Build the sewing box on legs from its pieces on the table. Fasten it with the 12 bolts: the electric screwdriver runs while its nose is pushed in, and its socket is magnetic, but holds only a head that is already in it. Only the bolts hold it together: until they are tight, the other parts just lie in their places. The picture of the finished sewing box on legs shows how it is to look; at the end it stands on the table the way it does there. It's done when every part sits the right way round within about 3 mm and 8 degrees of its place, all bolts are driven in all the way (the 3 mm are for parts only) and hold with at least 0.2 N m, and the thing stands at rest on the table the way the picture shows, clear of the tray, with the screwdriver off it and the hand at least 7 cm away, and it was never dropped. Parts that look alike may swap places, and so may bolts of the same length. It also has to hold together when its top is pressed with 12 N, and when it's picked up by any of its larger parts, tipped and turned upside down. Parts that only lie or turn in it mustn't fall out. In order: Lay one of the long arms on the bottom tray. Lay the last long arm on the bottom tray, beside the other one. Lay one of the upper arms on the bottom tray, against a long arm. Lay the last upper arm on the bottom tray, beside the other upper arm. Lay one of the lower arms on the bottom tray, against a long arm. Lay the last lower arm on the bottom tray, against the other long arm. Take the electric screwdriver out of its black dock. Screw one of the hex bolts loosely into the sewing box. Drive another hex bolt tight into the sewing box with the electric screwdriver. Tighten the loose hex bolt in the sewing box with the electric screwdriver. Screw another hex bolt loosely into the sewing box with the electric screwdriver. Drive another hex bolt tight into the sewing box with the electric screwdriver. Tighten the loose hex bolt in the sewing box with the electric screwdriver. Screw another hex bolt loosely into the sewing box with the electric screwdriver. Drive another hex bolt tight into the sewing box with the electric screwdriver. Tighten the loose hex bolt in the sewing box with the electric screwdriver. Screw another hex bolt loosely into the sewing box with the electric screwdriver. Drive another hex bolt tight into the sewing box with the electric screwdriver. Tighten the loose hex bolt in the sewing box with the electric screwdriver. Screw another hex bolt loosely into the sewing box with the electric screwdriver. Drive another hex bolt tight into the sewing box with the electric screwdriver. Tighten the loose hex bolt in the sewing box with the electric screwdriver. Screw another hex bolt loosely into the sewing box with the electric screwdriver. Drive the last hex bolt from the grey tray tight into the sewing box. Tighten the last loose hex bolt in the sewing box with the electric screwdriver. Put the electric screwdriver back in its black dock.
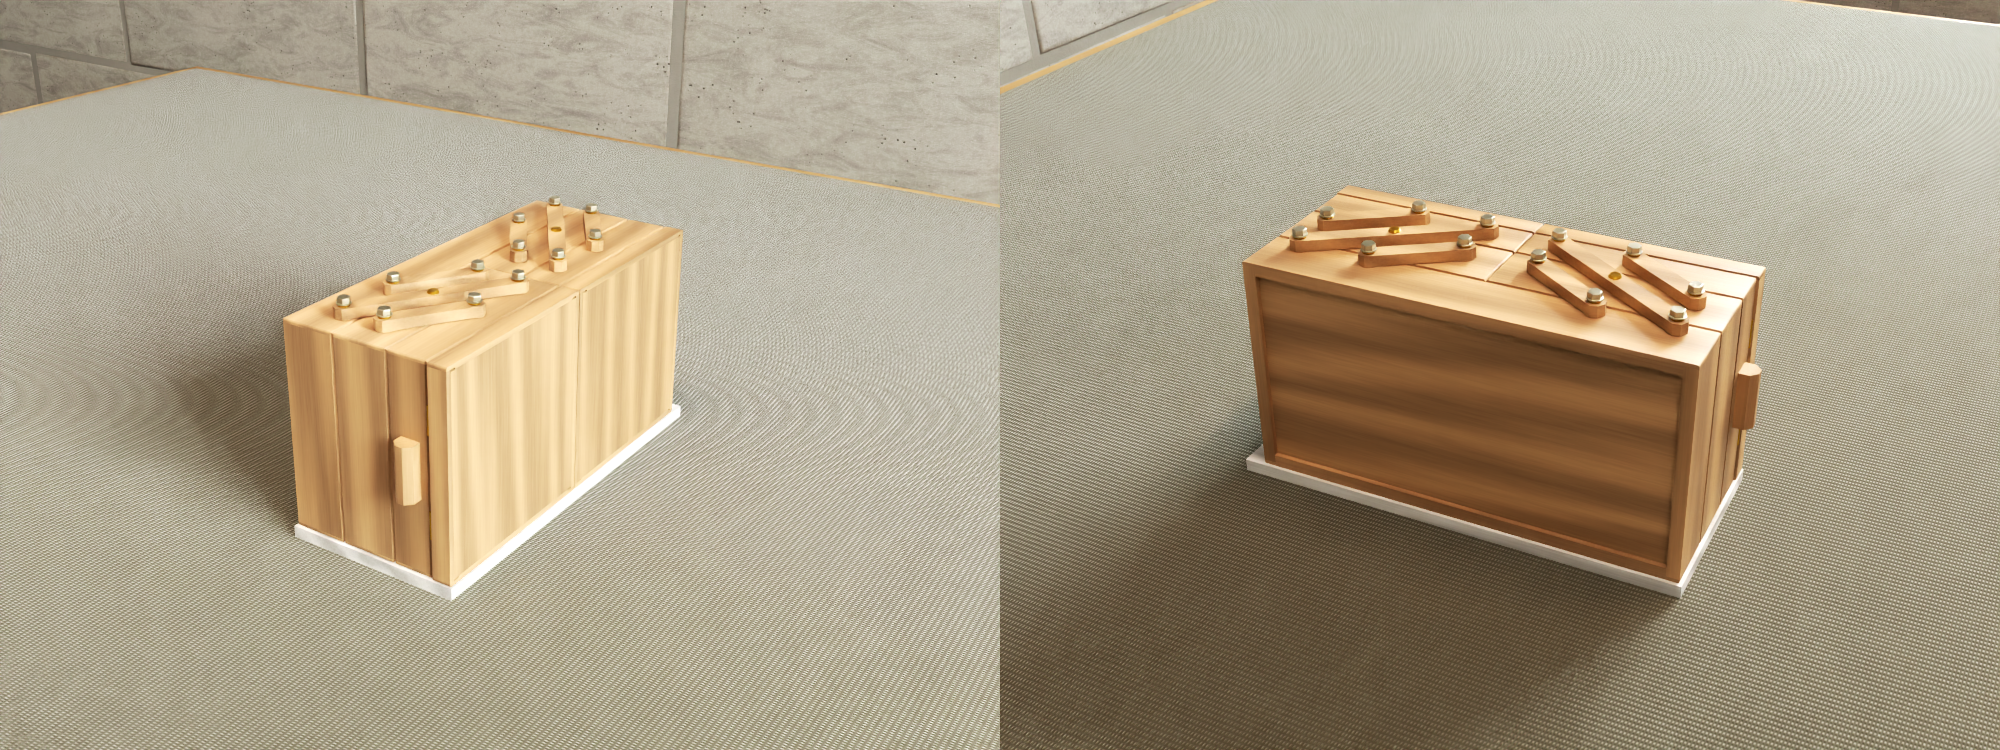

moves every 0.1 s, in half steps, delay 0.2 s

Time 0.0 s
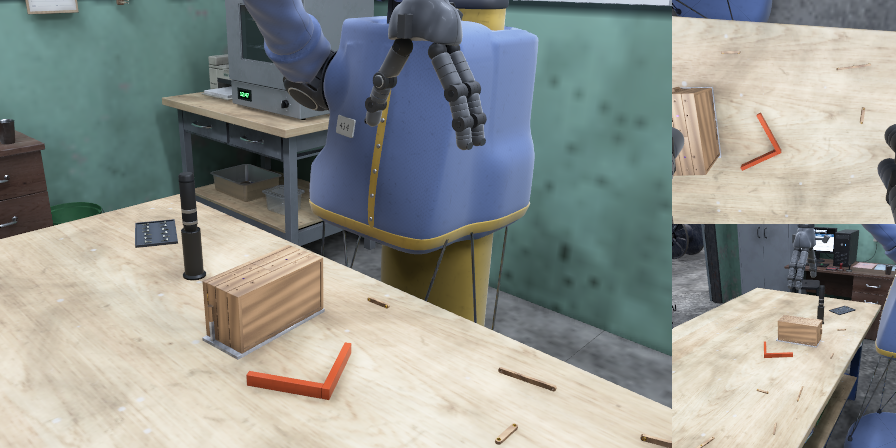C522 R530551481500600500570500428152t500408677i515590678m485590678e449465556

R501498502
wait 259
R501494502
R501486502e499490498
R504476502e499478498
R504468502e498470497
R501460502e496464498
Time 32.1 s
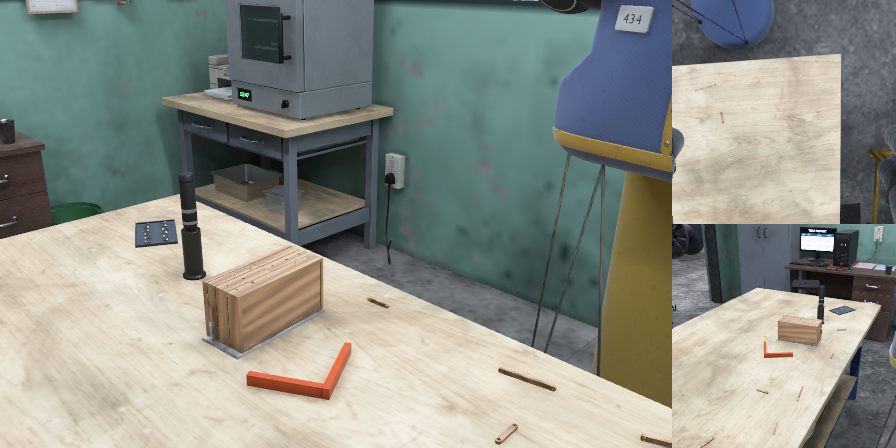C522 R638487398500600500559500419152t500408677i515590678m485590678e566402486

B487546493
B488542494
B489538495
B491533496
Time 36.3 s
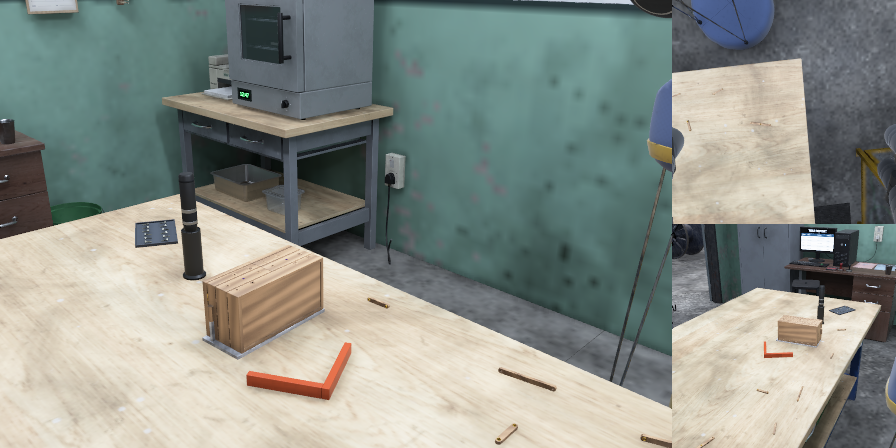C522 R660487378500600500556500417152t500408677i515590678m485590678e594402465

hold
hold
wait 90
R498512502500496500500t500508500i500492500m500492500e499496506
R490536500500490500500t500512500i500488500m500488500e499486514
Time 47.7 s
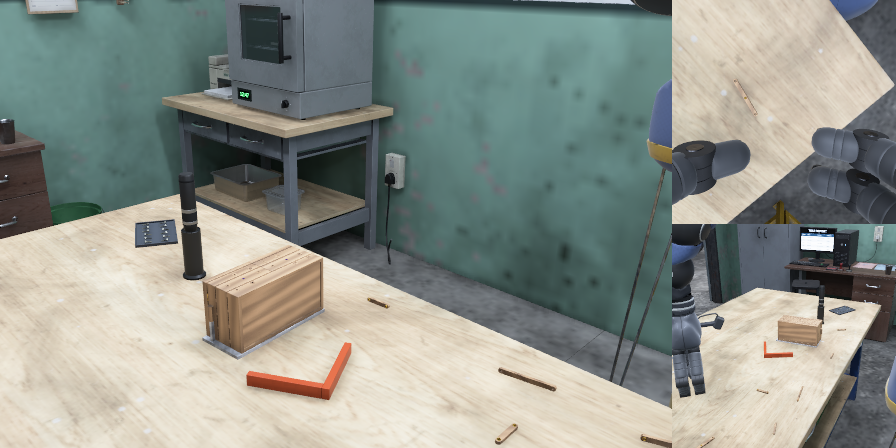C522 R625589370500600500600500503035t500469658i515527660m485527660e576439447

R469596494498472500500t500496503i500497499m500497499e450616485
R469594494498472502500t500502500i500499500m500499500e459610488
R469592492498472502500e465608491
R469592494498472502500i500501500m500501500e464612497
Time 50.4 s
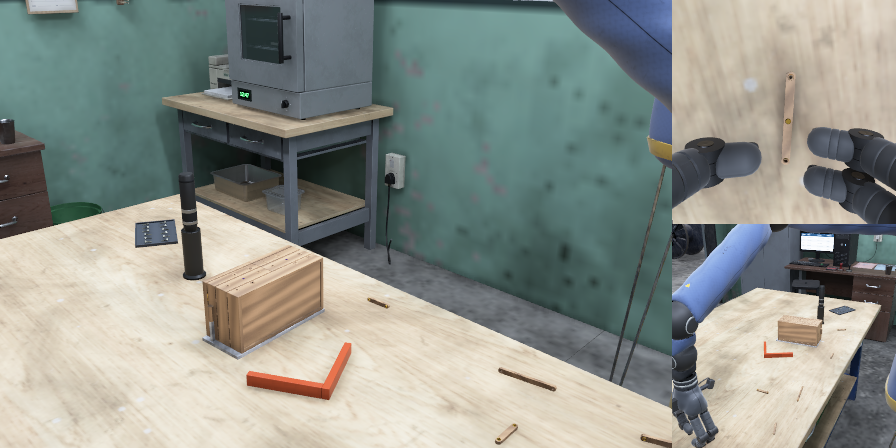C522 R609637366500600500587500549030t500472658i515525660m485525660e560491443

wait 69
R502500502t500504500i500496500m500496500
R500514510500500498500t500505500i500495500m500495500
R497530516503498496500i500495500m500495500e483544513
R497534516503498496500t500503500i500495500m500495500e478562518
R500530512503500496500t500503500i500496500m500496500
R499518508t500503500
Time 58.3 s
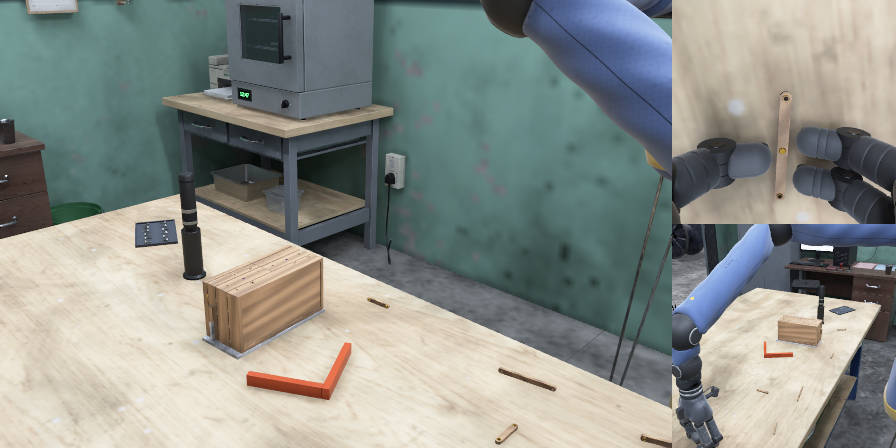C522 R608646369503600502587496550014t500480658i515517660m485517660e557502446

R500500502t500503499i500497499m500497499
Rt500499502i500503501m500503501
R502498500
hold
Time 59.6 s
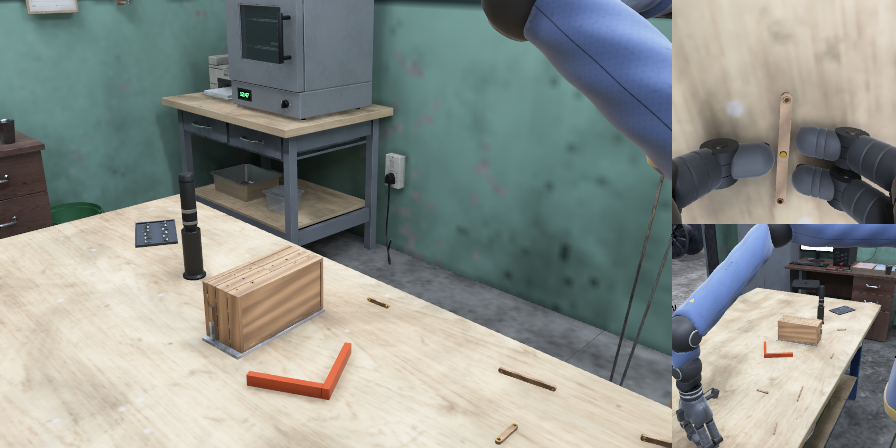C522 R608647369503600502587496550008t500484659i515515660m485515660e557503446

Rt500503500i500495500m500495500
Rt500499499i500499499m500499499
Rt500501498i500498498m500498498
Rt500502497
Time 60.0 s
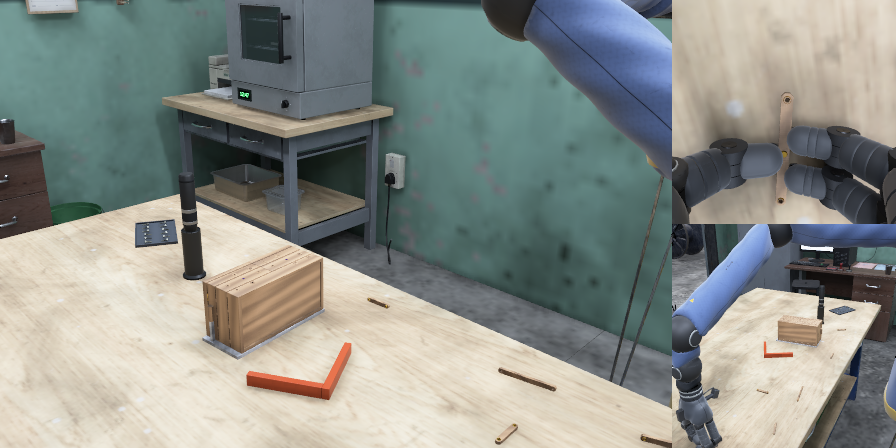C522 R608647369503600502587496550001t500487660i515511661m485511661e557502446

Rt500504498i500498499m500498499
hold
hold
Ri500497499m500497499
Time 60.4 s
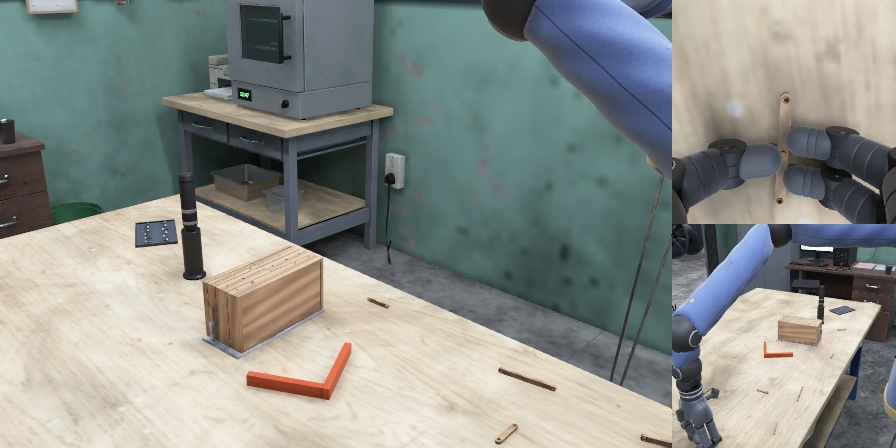C522 R608647369503600502587496550001t500487659i515510660m485510660e557503446

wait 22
R502498500
R502494502
R500484502
R490478508
R473478525500504500500
R454482540500506500500
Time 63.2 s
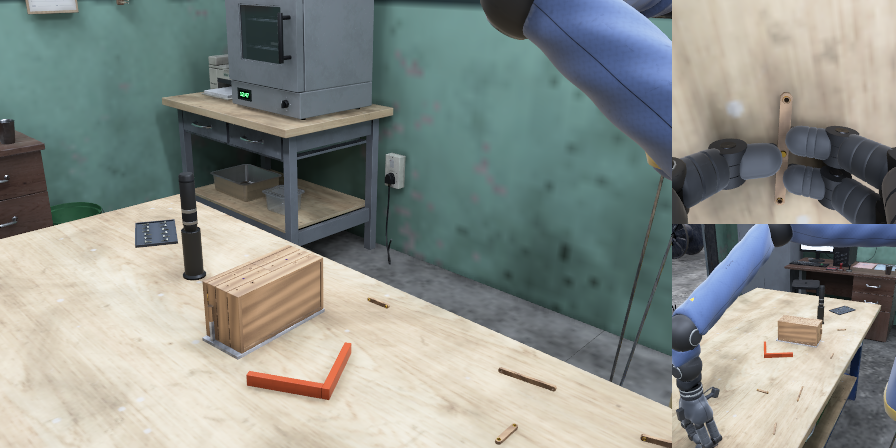C522 R607644370503600502587497550001t500487659i515510660m485510660e556501447

R439484554500508500500
R430482560500510500500e440480562
R427480562500510500500
R427480564500508500500
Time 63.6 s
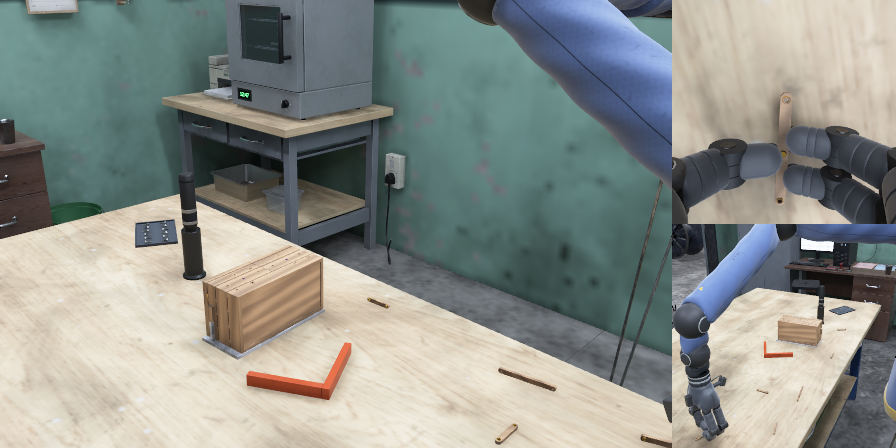C522 R596642379503600501589497545001t500487659i515510660m485510660e544497458

R427482566500508500500e446482571
R427480564502510500500
R427480564502510498500
R427480562502510498500e456482573
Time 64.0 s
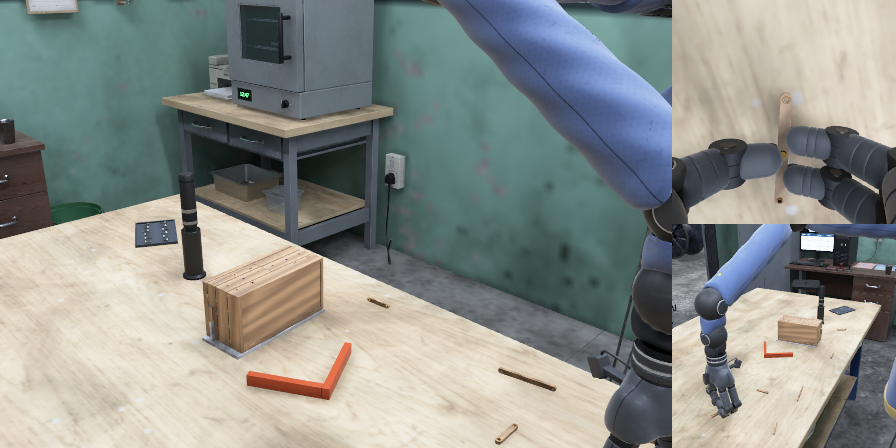C522 R580638393503600500592497539001t500487659i515510660m485510660e532492474

R427480562502510500500
R429480562500510500500
R427482564500510500500e463484577
R427482564502508500500
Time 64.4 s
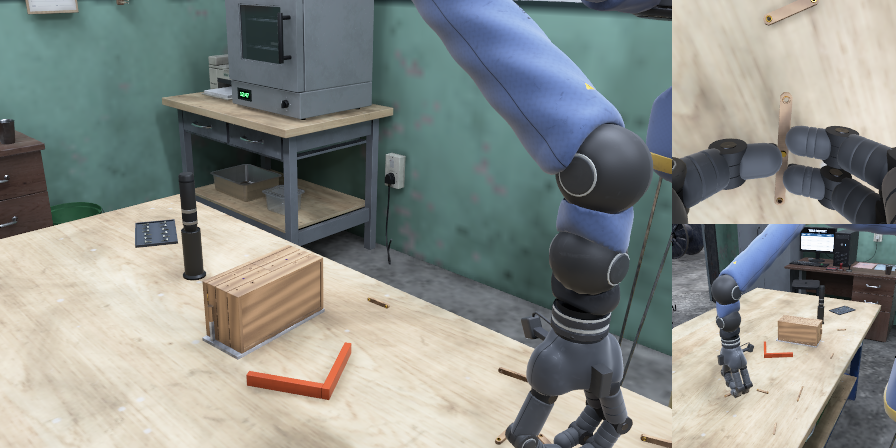C522 R561633409503600500595497531001t500487659i515510660m485510660e522488491

R427480562502508500500
R429482562502510500500
R427478562500510502500e477482577
R427478564500510502500
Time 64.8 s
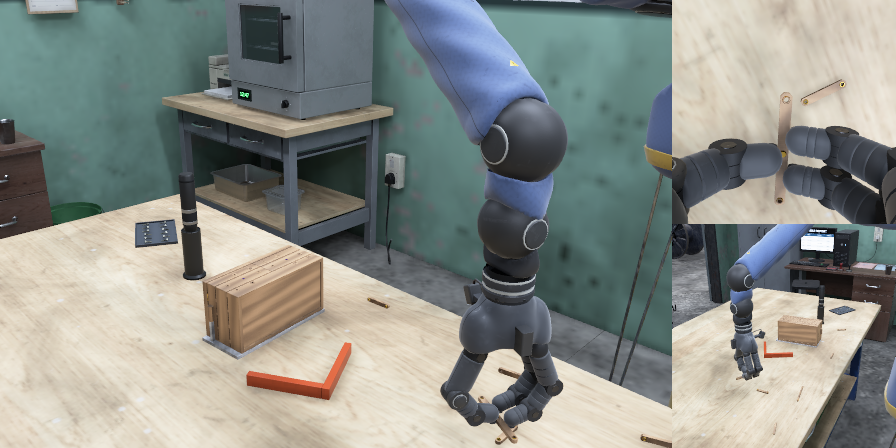C522 R545630423504600501597496524001t500487659i515510660m485510660e515484509

R427478564502510500500
R425480561502510500500e486486573
R425480561500510500500
R427478564500510500500
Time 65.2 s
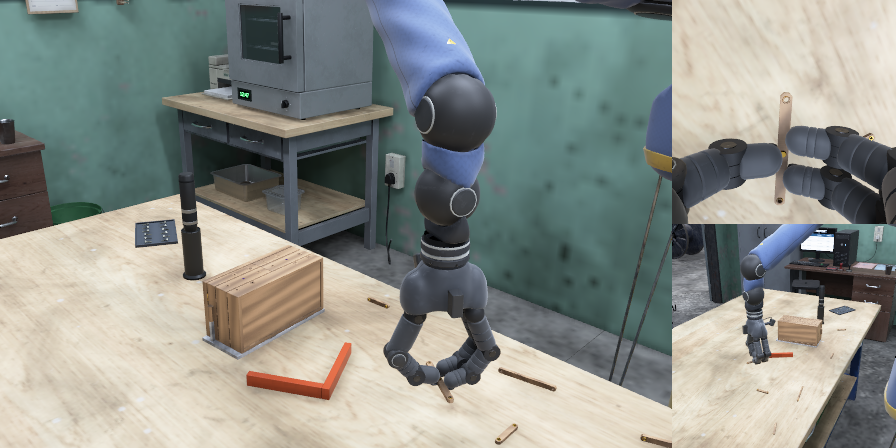C522 R530626435503600500598497518001t500487659i515510660m485510660e511479526

R427478564502510500500
R427480562502510500500e489518579
R427480562502508500500
R425482565502508502500
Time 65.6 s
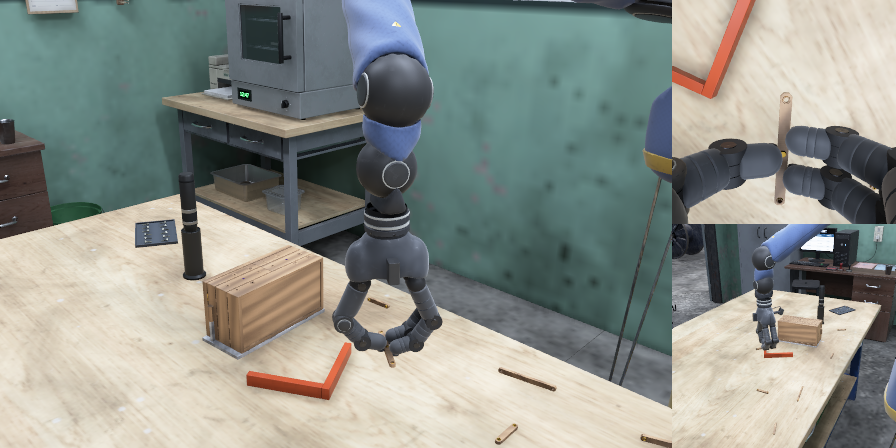C522 R512621450504600500599496509001t500487659i515510660m485510660e509479544

R425478563500510502500
R427478562500510500500e501494559
R427478562502510500500
R429480562502510502500e499516557
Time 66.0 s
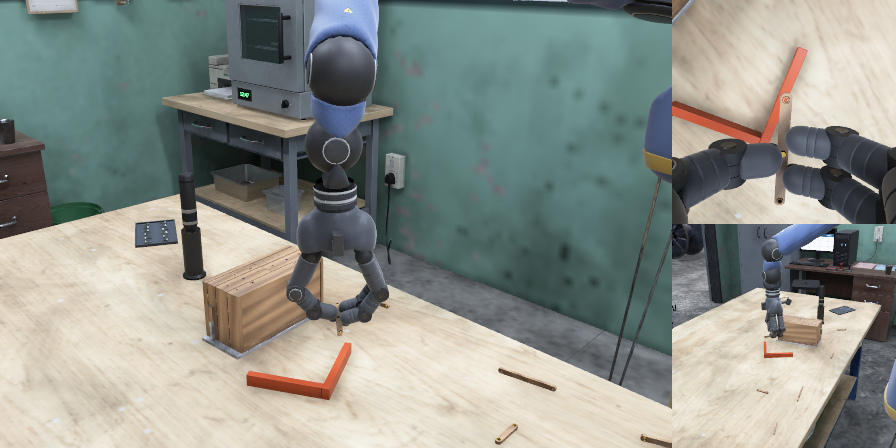C522 R497618463504600500600496503001t500487659i515510660m485510660e509478559

R429482564502510502500
R427482566500510500500
R427480564500510500500
R429478562502510502500
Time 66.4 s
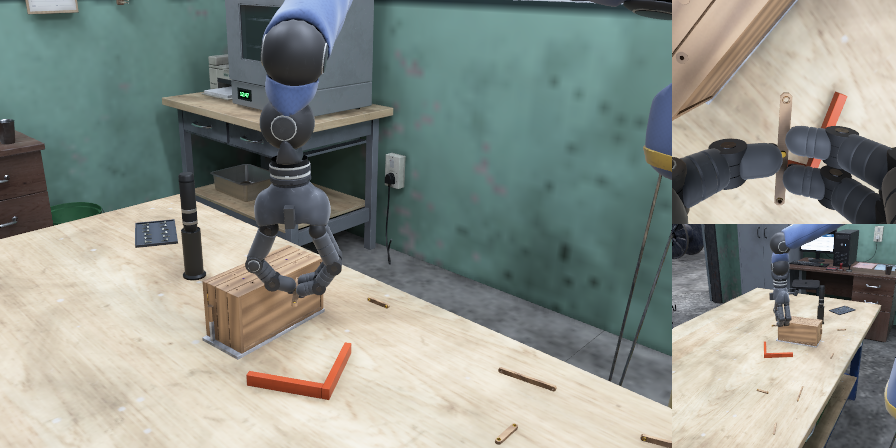C522 R481614477504600500600496496001t500487659i515510660m485510660e510480571

R434478559502508502500
R444486550502506500500m500498499
R464502532500504500500
R481512517500504502500
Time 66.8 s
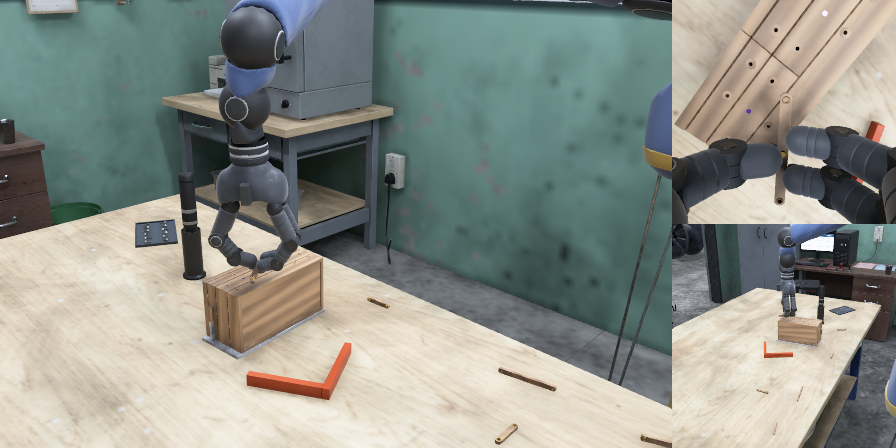C522 R465611490504600499599496489001t500487659i515510660m485510660e511480578

R495508507502502502500
hold
hold
hold
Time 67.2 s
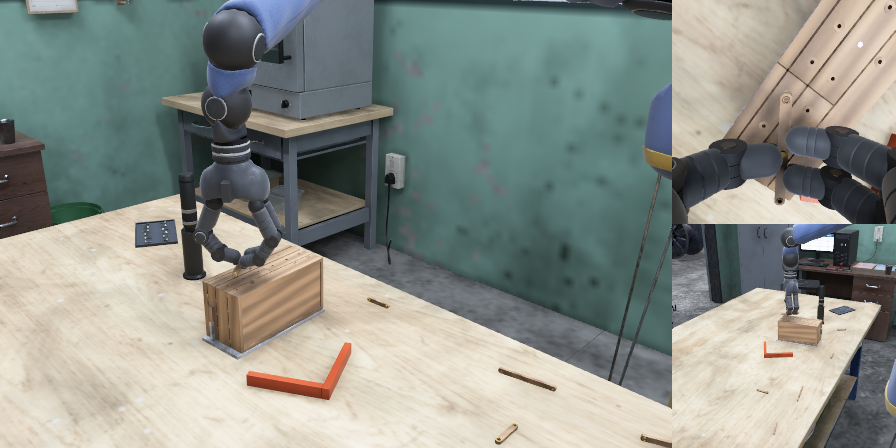C522 R461613494504600500599496487001t500487659i515510660m485510660e511481579

hold
hold
hold
hold
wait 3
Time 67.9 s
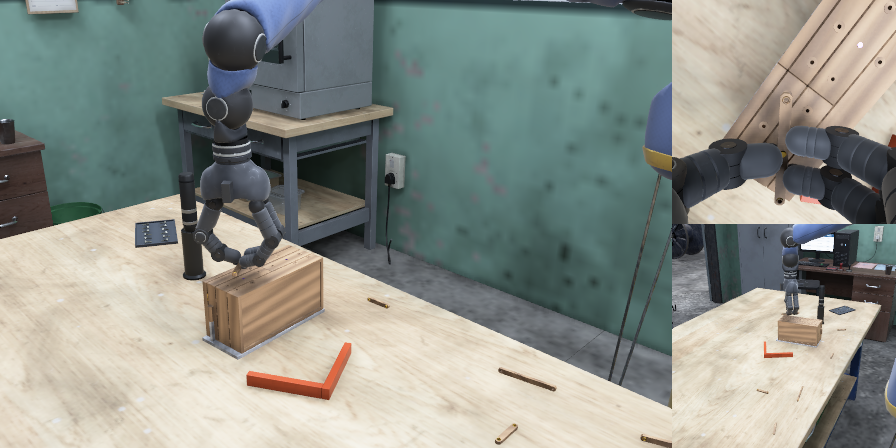C522 R461613494503600500599497487001t500487659i515510660m485510660e511481579

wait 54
Rt500504497
hold
hold
hold
hold
hold
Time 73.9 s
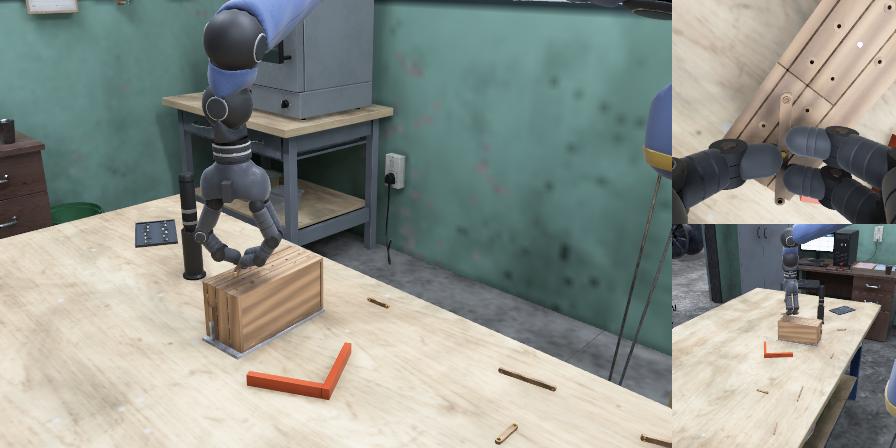C522 R461613494503600500599497487001t500487658i515510660m485511660e511481579

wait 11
Rt500504498
hold
hold
hold
hold
hold
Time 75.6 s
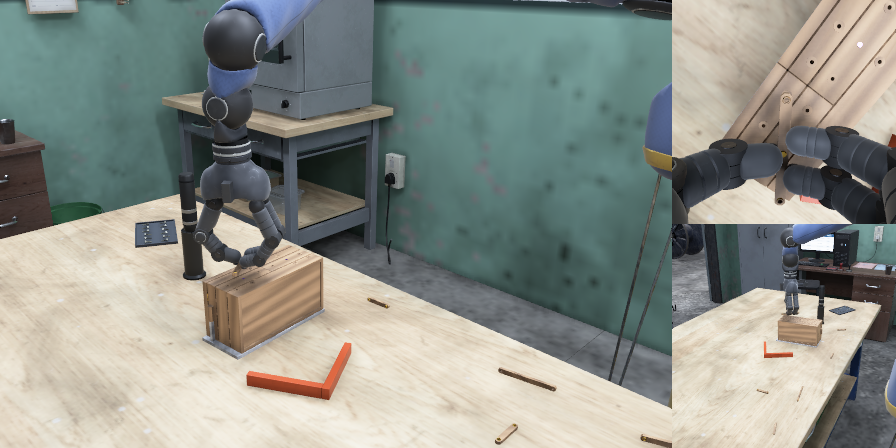C522 R461613494503600500599497487001t500487659i515510660m485511660e511481579

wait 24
R504504499
R505512497
R505514497
R504512499
R504512499
R504510499
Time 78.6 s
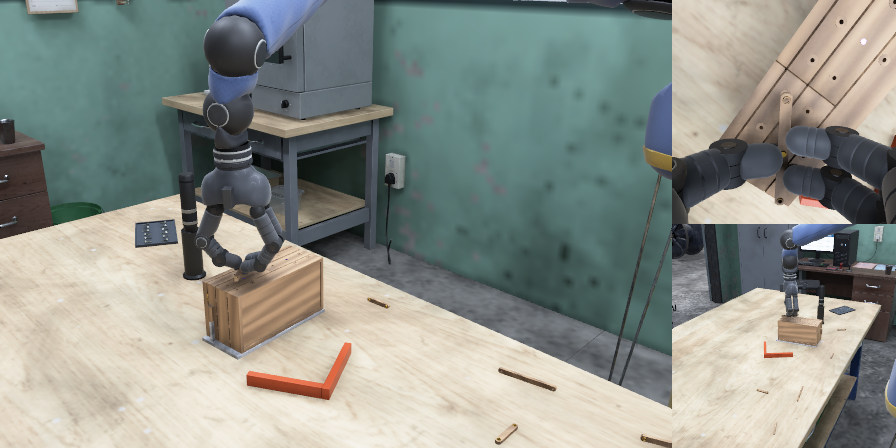C522 R461616493503600500599497487001t500487659i515510660m485511660e510483578

R502506498e498520500
R502500500
hold
hold
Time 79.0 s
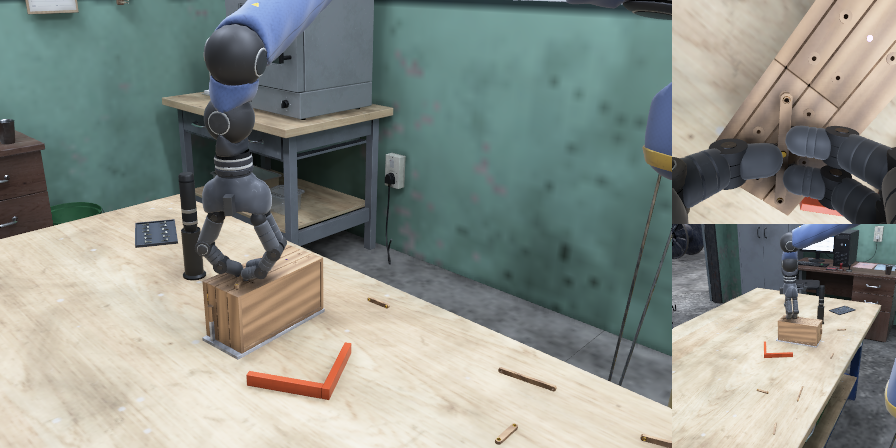C522 R461618493503600500599497487001t500487659i515510660m485511660e510486578

Ri500497498
hold
hold
hold
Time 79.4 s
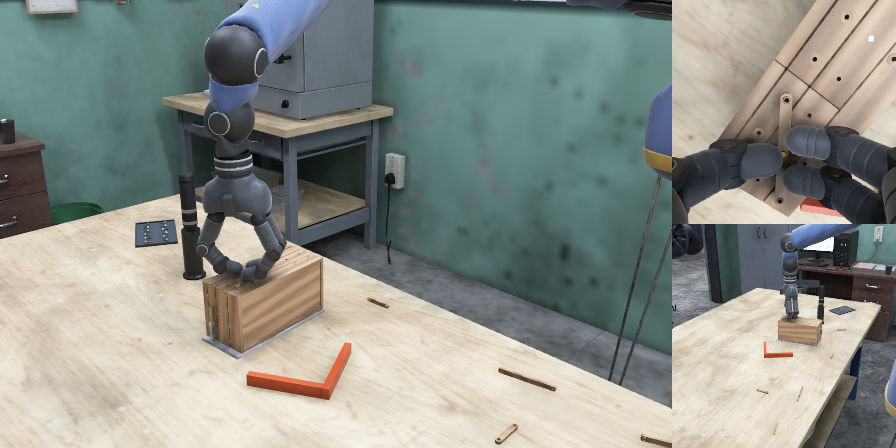C522 R461618493503600500599497487001t500487659i515511660m485511660e510486578

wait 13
R502498498
R502500498
R504500501
R504500501
hold
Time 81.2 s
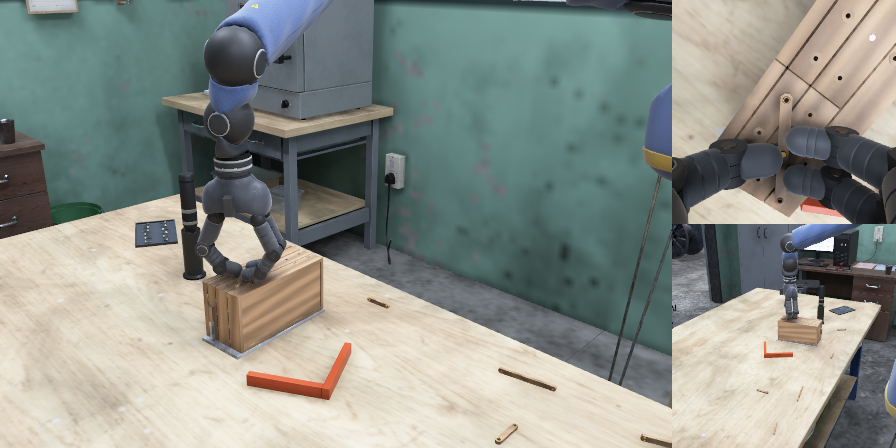C522 R461619493503600500599497487001t500487659i515511660m485511660e510486578

R502500498
R502500498
R502496500t500503498
hold
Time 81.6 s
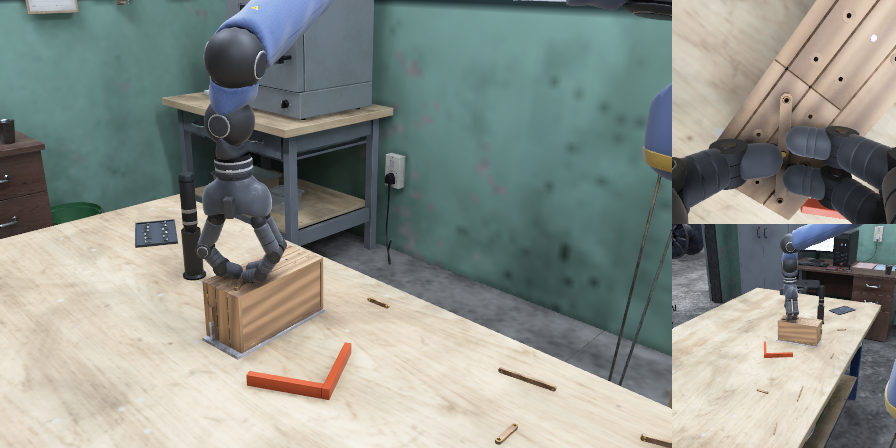C522 R461619493503600500599497487001t500487659i515511660m485511660e510486578

hold
R504496499
hold
hold
hold
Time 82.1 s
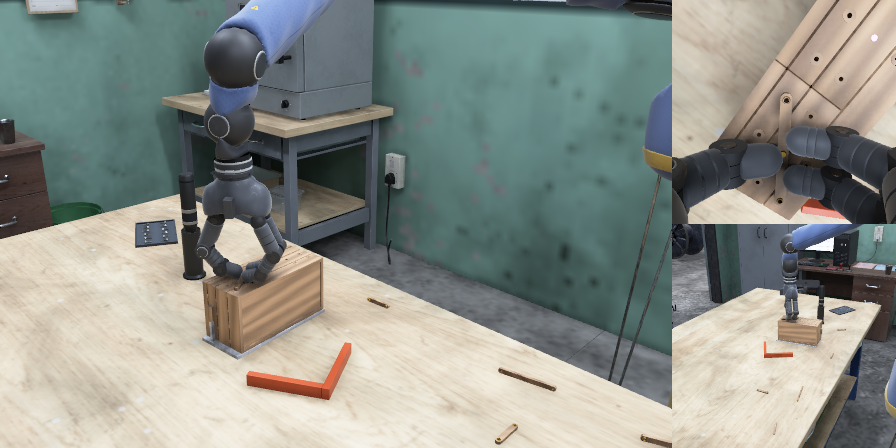C522 R461619493503600500599497487001t500487659i515511660m485511660e510486578

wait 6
Rt500501499i500499499m500499499
Rt500499500i500501500m500501500
Rt500498500i500502500m500502500
Rt500498500i500503500m500503500
hold
hold
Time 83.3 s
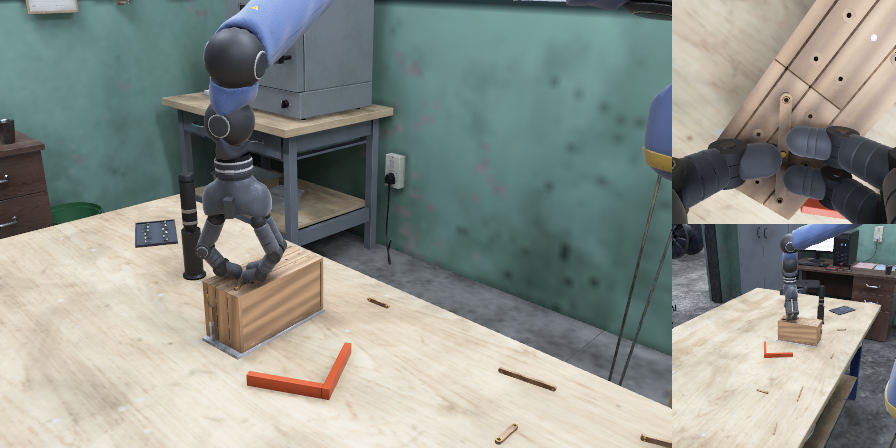C522 R461619493503600500599497487004t500486659i515512660m485512660e510486578

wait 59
Rt500497500i500503500m500503500
R504486499500498500500t500489500i500512500m500512500
R511474498t500488500
R532472490498492500500
R558478482498486502500
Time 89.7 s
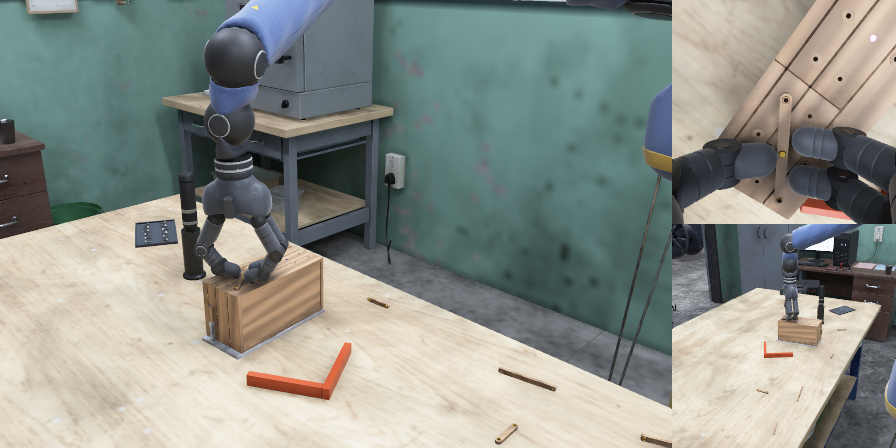C522 R461618493504600500599496488018t500479659i515520660m485520660e510485579

R582484477500480502500t500499500
R597486471500476500500
R602488468500474500500e501488494
R601490470500474500500
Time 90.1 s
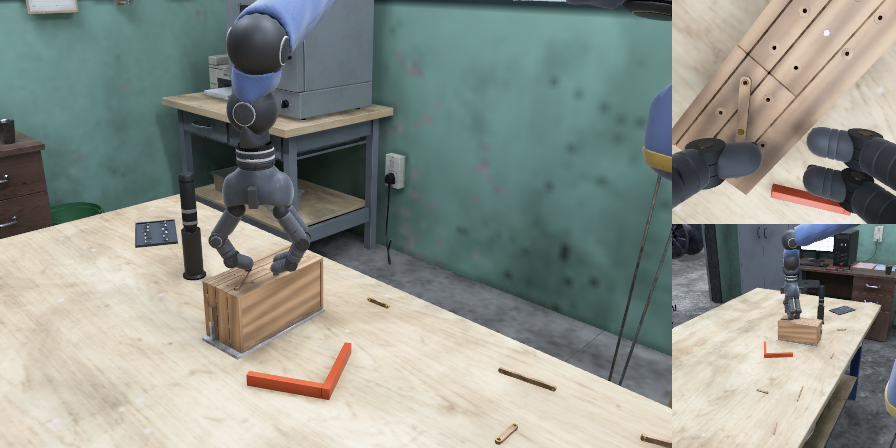C522 R475614489502600499600498500030t500473659i515525660m485525660e511483582

R604492469500474498500
R604494469500476498500
R604496469500476500500e496496477
R604496469500474500500
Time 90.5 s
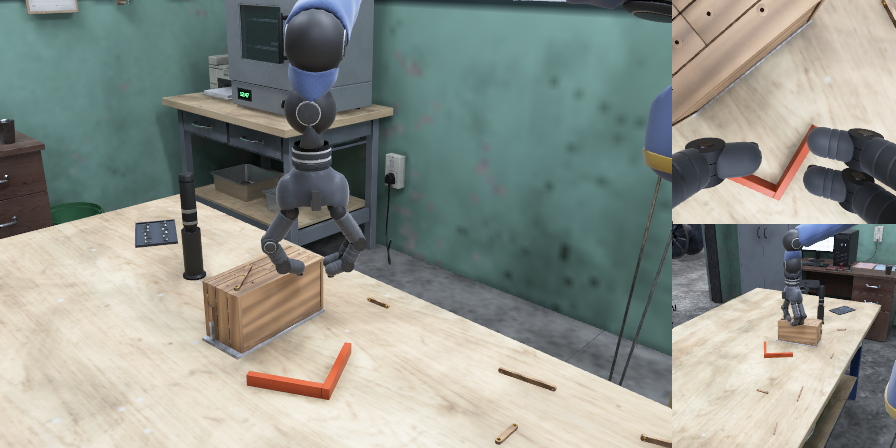C522 R497612482502600500598498520030t500473659i515525660m485525660e511481579

R604494469498474498500
R604496469498474498500e494498464
R603498471500474500500
R603502472500474500500
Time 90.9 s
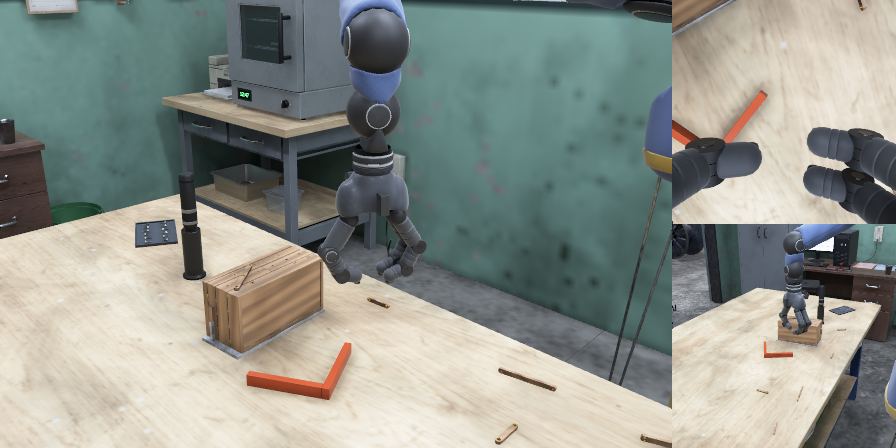C522 R519612476501600499593499538030t500473659i515525660m485525660e510479572

R602512474500474500500
R599520472500474500500e493514438
R597530471500474498500
R595538471500474498500
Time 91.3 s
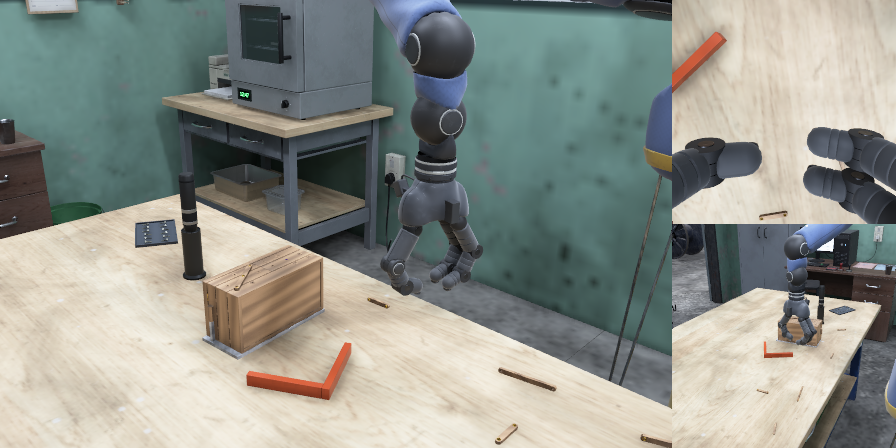C522 R541614470500600500583500556030t500473659i515525660m485525660e509480558

R591548472500474500500e498536422
R584554473498474500500
R578558476498476500500
R571554479500478500500
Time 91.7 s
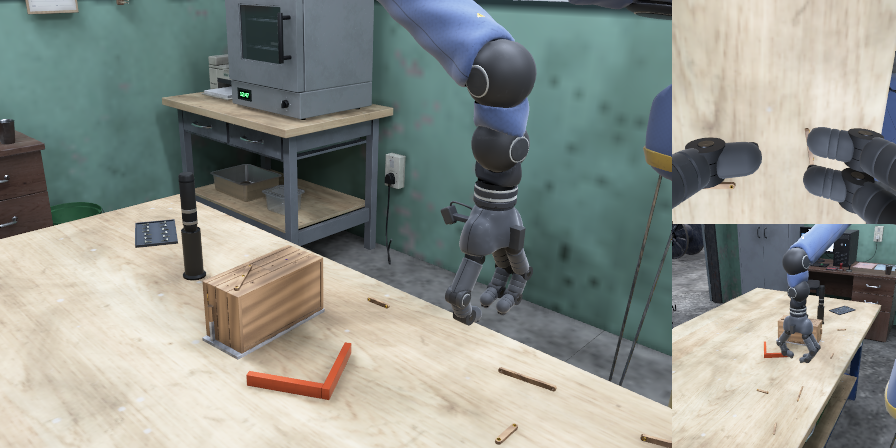C522 R560624463500600500571500571030t500473659i515525660m485525660e508487540

R558546482500482500500
R543532488498486500500e505528460
R525516495
R509502498500498502500
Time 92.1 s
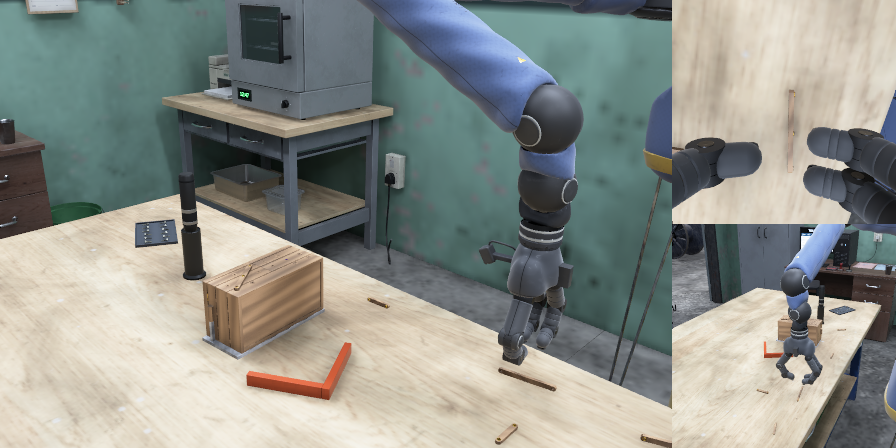C522 R574635459500600500559500581030t500473659i515525660m485525660e510496526

hold
R502496500500500500500
hold
hold
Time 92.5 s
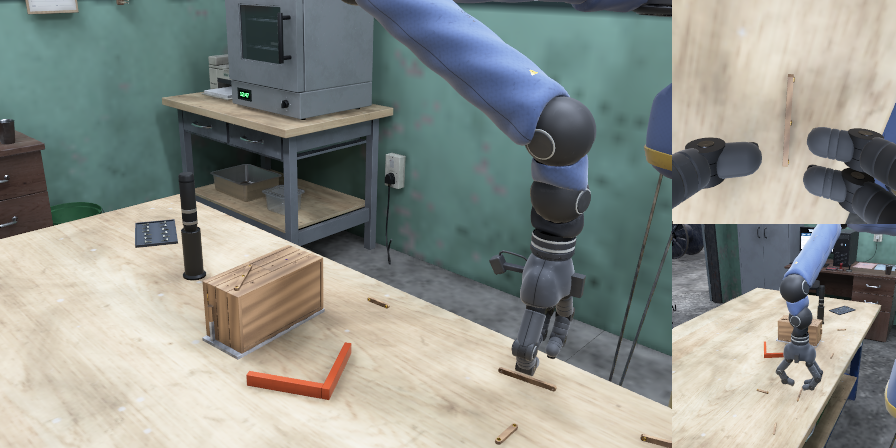C522 R576636459500600500557500582030t500473659i515525660m485525660e510496524

hold
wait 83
R498508500
R492526500
R487534502
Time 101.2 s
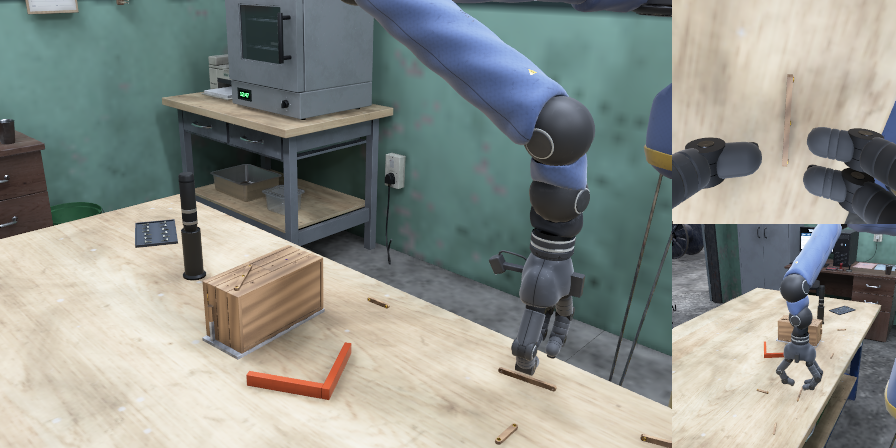C522 R575637459500600500557500582030t500473659i515525660m485525660e510497524

R488532500
R492524499
R498518498
R500514498
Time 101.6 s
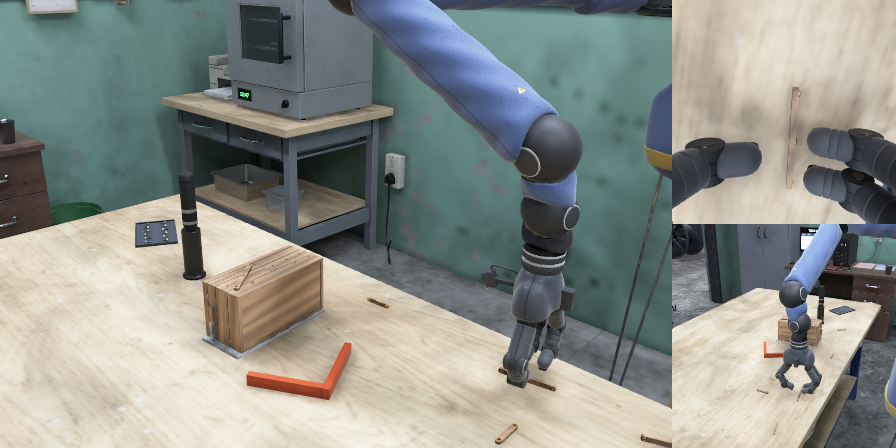C522 R573644459500600500557500582030t500473659i515525660m485525660e510502526

R502510498500498500500
R500506498
R499500496
R497496493
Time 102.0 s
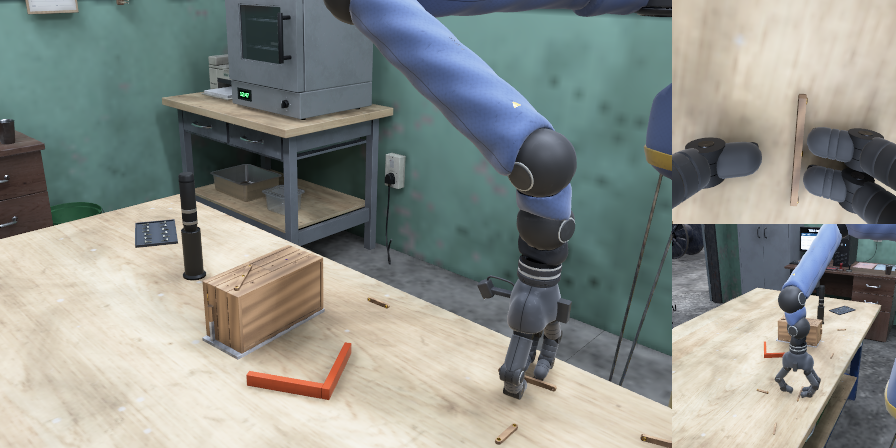C522 R572647458500600500556500583030t500473659i515525660m485525660e510504525

R498496491
R499496494
R499494494
R497494493
